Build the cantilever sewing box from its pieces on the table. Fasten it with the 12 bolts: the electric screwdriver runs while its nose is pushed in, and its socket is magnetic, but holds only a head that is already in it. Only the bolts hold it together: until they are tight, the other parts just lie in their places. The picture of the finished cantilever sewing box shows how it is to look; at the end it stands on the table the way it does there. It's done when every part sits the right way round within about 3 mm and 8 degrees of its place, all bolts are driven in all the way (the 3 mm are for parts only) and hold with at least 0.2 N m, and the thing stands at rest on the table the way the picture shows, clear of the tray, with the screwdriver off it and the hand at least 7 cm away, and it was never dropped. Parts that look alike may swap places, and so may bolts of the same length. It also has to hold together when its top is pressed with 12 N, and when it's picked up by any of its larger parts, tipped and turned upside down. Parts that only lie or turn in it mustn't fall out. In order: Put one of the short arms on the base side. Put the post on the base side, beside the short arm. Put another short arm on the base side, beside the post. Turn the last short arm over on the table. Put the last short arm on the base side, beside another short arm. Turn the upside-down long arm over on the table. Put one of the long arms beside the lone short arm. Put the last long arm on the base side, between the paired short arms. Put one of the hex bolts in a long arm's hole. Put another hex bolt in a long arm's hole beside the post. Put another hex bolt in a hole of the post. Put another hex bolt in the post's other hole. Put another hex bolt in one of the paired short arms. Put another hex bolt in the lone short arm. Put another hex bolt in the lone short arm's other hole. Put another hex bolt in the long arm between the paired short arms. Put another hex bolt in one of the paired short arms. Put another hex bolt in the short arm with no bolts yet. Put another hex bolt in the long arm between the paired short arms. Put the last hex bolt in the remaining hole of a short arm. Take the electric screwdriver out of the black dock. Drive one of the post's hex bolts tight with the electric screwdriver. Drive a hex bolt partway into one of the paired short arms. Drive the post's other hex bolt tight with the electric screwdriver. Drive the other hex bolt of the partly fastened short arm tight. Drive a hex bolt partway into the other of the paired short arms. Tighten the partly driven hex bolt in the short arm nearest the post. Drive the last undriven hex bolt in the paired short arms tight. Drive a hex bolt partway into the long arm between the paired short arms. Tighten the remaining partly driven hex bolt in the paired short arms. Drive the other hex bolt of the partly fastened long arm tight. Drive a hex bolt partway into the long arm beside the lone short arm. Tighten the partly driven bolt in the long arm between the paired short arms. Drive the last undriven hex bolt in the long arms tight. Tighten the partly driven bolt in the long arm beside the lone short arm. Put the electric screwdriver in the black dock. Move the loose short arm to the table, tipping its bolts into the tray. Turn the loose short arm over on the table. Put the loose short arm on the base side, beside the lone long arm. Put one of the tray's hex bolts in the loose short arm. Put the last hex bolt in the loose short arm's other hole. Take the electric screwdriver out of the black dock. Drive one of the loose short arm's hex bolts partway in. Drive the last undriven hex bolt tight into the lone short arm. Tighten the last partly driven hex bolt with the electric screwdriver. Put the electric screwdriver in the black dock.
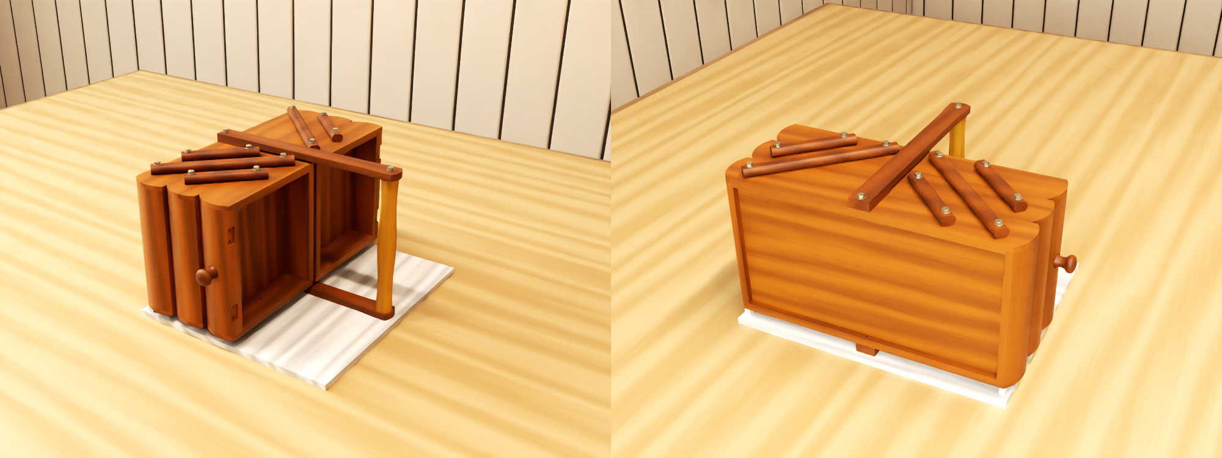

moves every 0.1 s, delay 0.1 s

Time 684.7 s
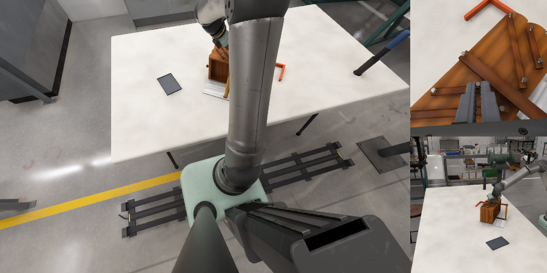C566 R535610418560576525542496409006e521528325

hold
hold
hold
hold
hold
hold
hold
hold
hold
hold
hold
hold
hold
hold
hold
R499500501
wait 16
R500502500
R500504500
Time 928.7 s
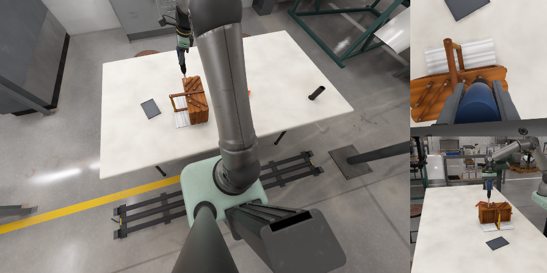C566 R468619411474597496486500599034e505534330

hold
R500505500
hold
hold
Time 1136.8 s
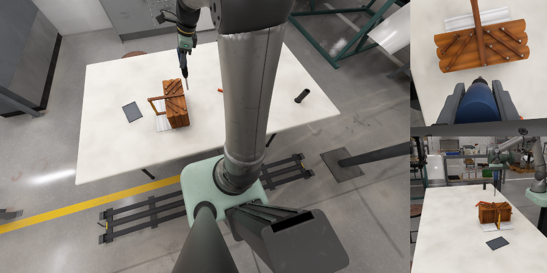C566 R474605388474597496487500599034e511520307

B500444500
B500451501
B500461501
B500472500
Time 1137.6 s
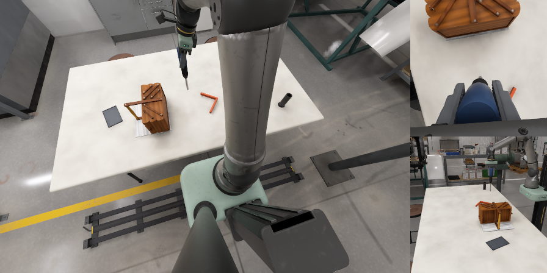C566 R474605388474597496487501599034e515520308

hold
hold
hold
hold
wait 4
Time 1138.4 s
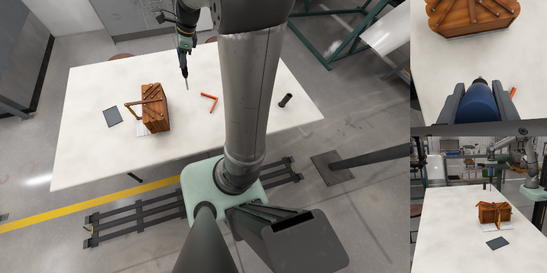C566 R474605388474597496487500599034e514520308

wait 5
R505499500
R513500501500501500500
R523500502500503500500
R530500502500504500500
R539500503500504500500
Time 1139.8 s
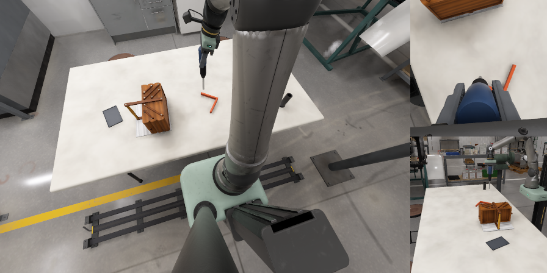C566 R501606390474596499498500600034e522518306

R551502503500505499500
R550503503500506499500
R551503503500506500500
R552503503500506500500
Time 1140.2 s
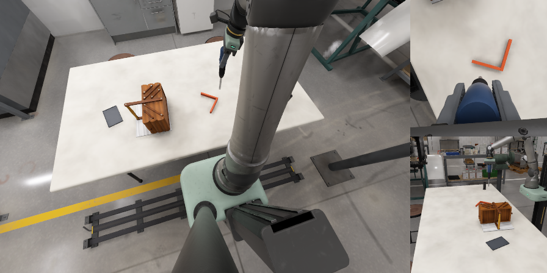C566 R523608392474597501506500600034e527519307

R552504503500506500500
R551504504500506500500
R551502504500506500500
R551503504500506499500
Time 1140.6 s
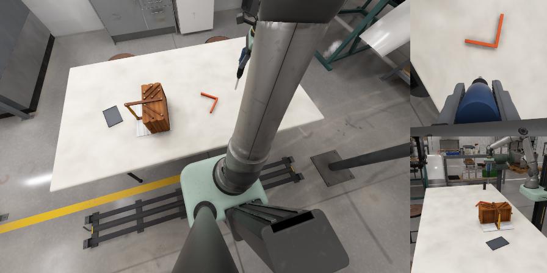C566 R546609393474596504515501599034e532521313

R550504504500505499500
R550506504500505500500
R551506505500506500500
R552506504500506500500
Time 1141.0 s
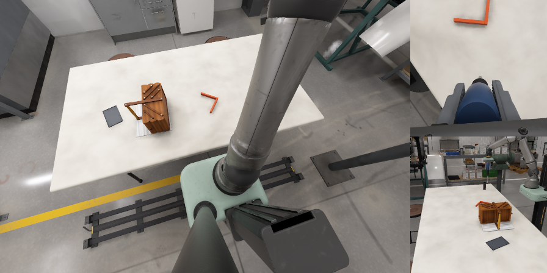C566 R568612395474596506524501597034e539526321

R552506504500506500500
R551506504500506500500
R551506504500506499500
R552507504500506499500
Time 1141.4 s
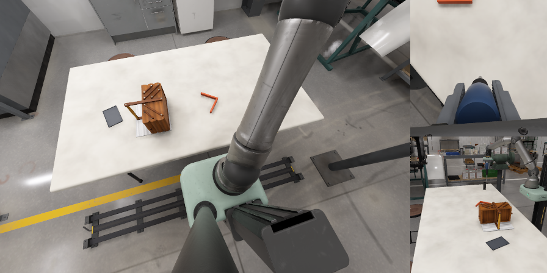C566 R591615397475596508532501595034e550533329

R552507504501506500500
R551507503501506500500
R550508502500505500500
R547509502500505500500
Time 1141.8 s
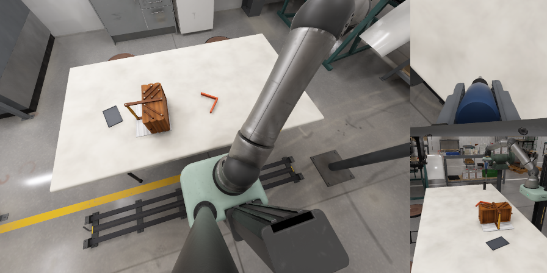C566 R617619399475596510541501591034e564544336

R543510503500505500500
R536509503500504499500
R530509503501503499500
R523510502501503500500
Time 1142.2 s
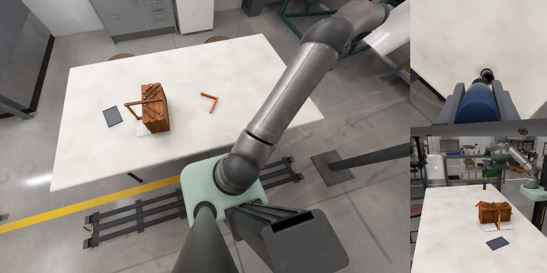C566 R632623400476597511546501589034e576556338

R517511500500502500500
R509508500
R503503500
R501499499
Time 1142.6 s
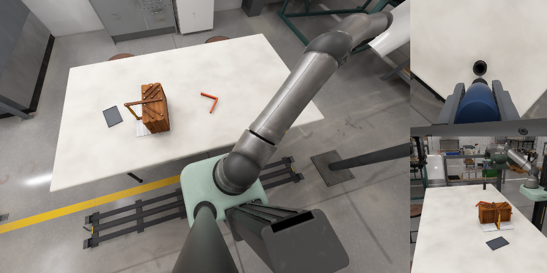C566 R638627401477596512548501587034e580560339

hold
hold
hold
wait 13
R496501502
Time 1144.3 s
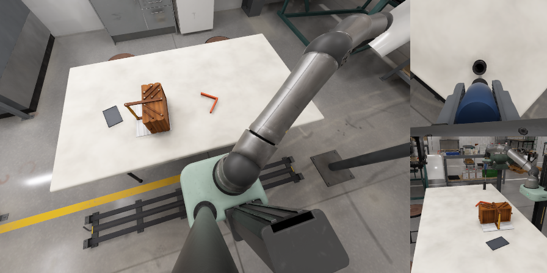C566 R638627400477596512548501587034e580560339

R491503504
R488505506500501500500
R489506506
R492509504
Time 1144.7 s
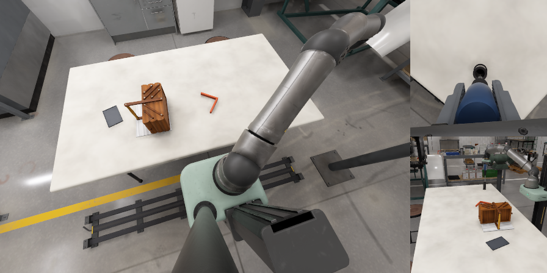C566 R634629403477596512549501587034e577559340

R495513502
R497519501
R498525500
R499528500
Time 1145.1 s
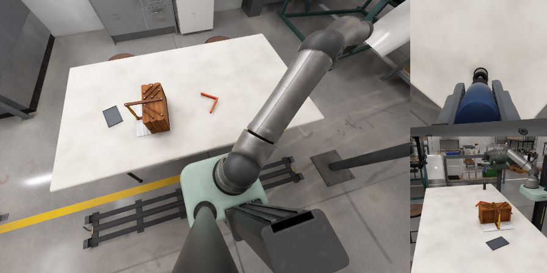C566 R632638403477596512549501587034e576560342

R500529500
R500526500
R499522499
R499516499
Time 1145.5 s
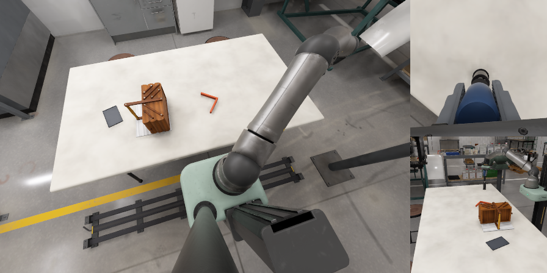C566 R632650403477596512549501587034e577564344

R500511499
R501506499
hold
hold
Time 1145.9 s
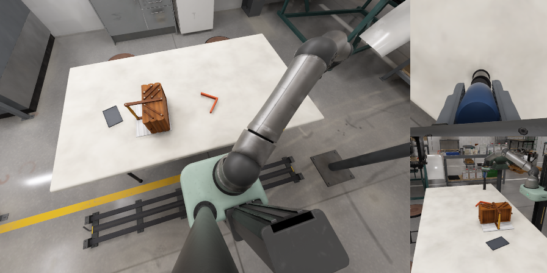C566 R632653403477596512549501587034e578566344

R500499500
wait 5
R500500500
R500501500
R500503501
R500504501
R500499500
hold
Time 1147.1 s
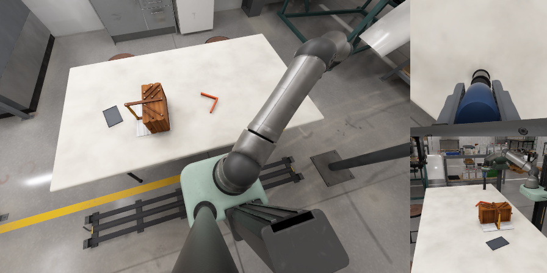C566 R632653403477596512549501587034e578566344

hold
hold
hold
hold
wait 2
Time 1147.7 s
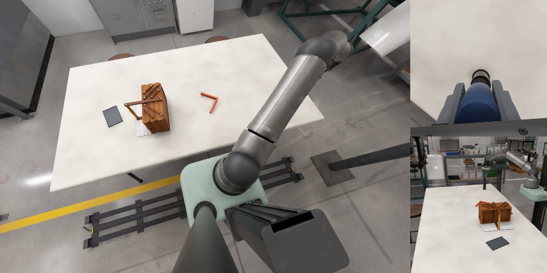C566 R632653403477596512549501587034e578566344

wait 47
R500500500
R500503500
R500505500
R499506500e500508499
R499505500
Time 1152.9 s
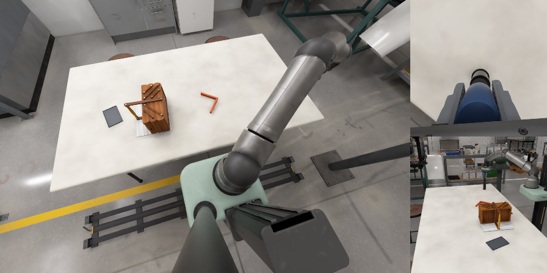C566 R632654403478597513549500587034e578566344

R499497500500500500500e500496501
R499495500
hold
hold
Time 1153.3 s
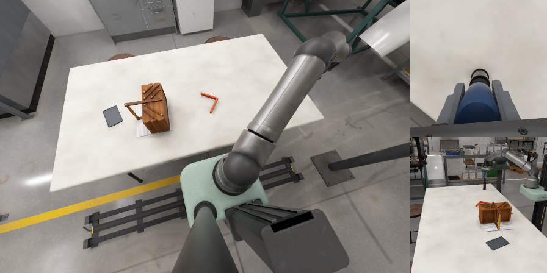C566 R632655403478597512549500587034e578566345

hold
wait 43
R500500500
R500501500
R500501500
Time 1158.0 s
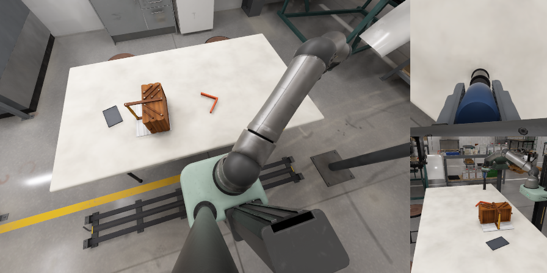C566 R632655403478597512549500587034e578566345

hold
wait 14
R499501500500500501526
hold
R499500500
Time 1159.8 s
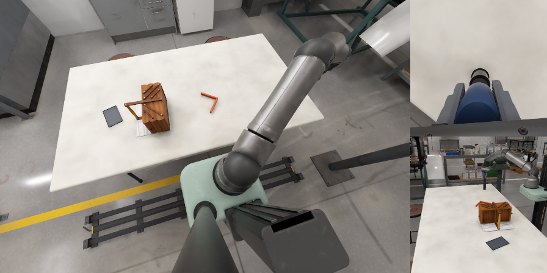C566 R633655403478597512549500587034e578567345

hold
hold
hold
hold
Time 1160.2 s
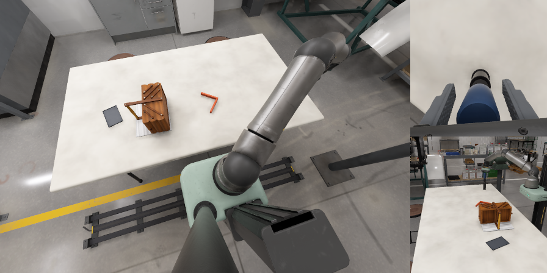C566 R632655403477597512549500587060e578567345

hold
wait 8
R500497500
R500490500
R500480500
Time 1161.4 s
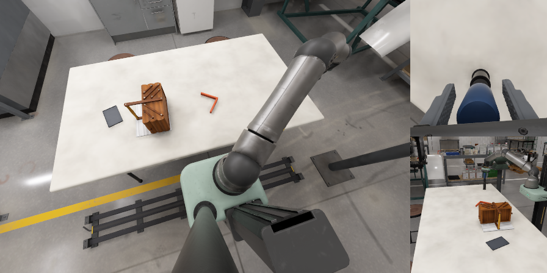C566 R632653403477597512549500587060e578566344

R500471500
R500466500
R501464500
R501467500
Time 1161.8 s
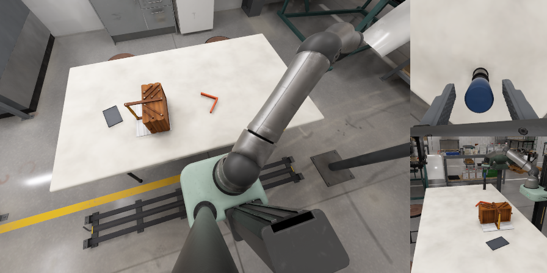C566 R633639403477597512549500587060e577561342

R500472499
R499479499
R499484500
R500490501
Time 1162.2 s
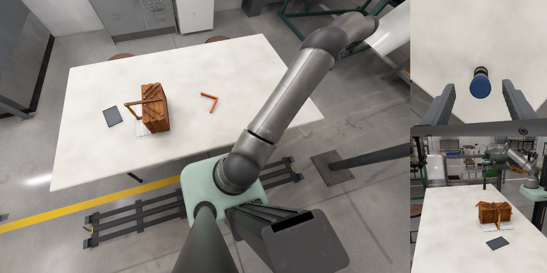C566 R632629403477597512549500587060e576557340

R500495501
R500499500
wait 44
B500501500
B500506500
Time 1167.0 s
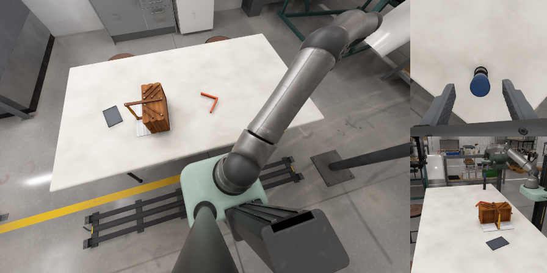C566 R632628403477597512549500587060e576557340

B500514500
B500525500
B500535500
B500543500
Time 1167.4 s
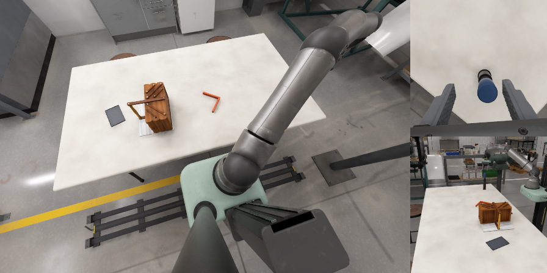C566 R632628403477597512549501587060e573557339

B500550499
B501556499
B501561500
B500565500
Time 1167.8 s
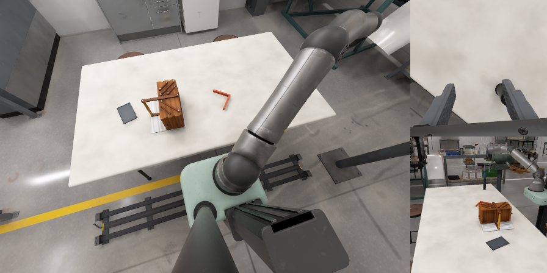C566 R632628403477597512549500587060e572557339

B500567499
B500567499
B500566500
B501563500
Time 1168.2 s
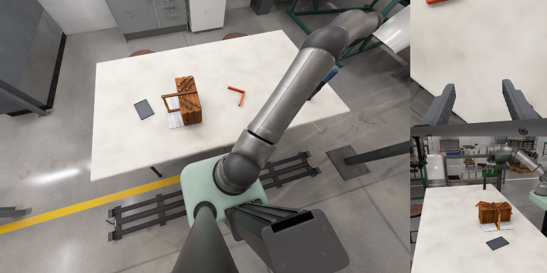C566 R632628403477597512549500587060e572557339

B501560500
B500555500
B500548499
B500541499
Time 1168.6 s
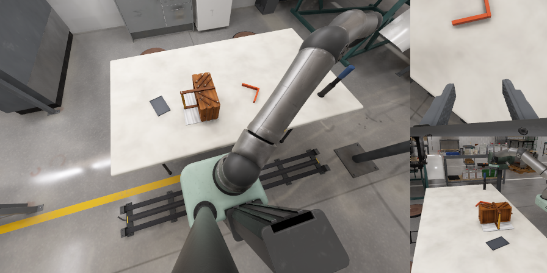C566 R633628403477597512549500587060e574557340

B500533500
B500524500
B500514500
hold
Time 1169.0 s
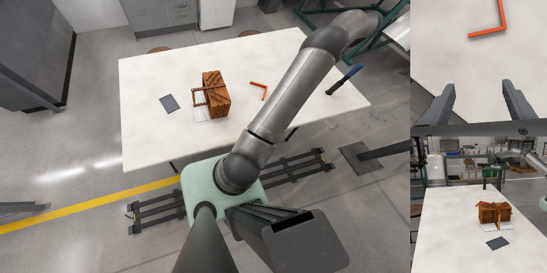C566 R633628403477597512549500587060e576557340

hold
hold
hold
hold
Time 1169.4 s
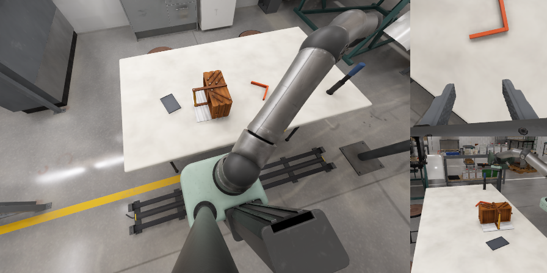C566 R632628403477597512549500587060e576557340

hold
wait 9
R500502500
R500508500e500508500
R500516500e500516500
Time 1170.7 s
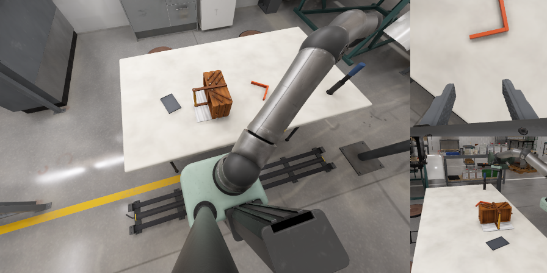C566 R632628403477597512549500587060e576557340

R500521500e500523500
R500525500e500526500
R500529500e500531499
R500532500e500534499
